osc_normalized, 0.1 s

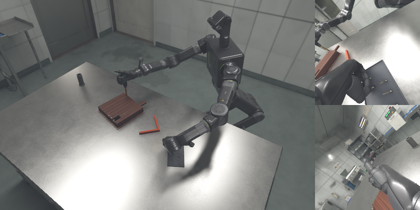R 749 116 222, 34 94 -3, 94 -34 3, 0, tips 66 94 80, 22 47 73, 5 45 73, -12 43 72, -29 48 74. L 468 528 2, 0 0 -100, 7 100 0, 0, tips 17 -40 106, 19 -53 107, 7 -44 67, -10 -41 60, -21 -40 55. Base. Camera 641 1258 1059, -9 -73 -68, -99 11 1

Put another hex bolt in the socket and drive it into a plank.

[0.000, 0.000, 0.000, 0.000, 0.000, 0.000, 1.00, 0.000, 0.000, 0.000, 0.000, 0.000, 0.000, 0.000, 0.000, 0.000, 0.000, 0.000, 0.000, 0.000, 0.000, 0.000, -0.002, 0.000, 0.012, 0.000, 0.000, 0.000, 1.00, 0.000, 0.000, 0.000, 0.004, 0.009, -0.004, 0.000, 0.000, 0.000, 0.000, 0.000, 0.000, 0.000, 0.000, 0.000, 0.000, 0.000, 0.000]
